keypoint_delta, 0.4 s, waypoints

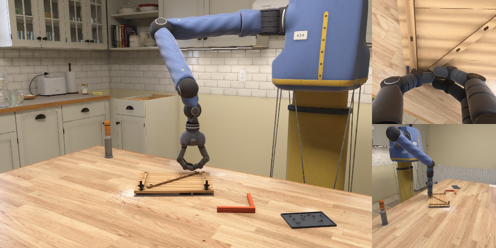R 28 476 1426, 0 100 0, -100 0 4, 0, tips 0 -10 159, 15 8 160, -15 7 159. Base. Camera 523, 0 19 98, 100 0 0

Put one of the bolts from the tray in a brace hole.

R501506503t500501499i500498498m500500500 B500500500
